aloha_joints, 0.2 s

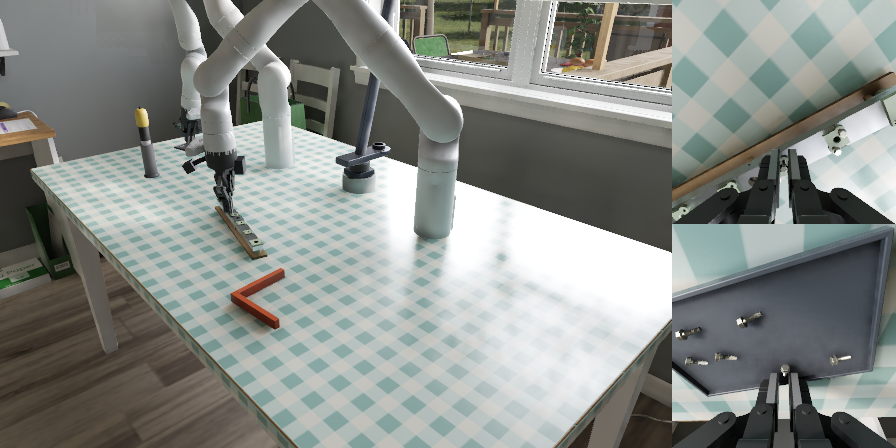R joints -48 39 25 133 19 -13 132, 179 -744 790, -2 -42 -91, 100 -5 0, 8. L joints 49 44 10 90 -12 48 9, 422 -34 824, -4 -2 -100, -69 -73 4, 6. Camera 981 1032 1339, -59 -68 -44, -76 65 -1
[0.864, 0.764, 0.169, 1.577, -0.210, 0.835, 0.159, 0.07, -0.835, 0.686, 0.440, 2.323, 0.340, -0.222, 2.306, 0.09]

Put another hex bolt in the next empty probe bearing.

[0.864, 0.763, 0.169, 1.577, -0.209, 0.834, 0.159, 0.00, -0.835, 0.693, 0.440, 2.323, 0.339, -0.229, 2.306, 0.00]
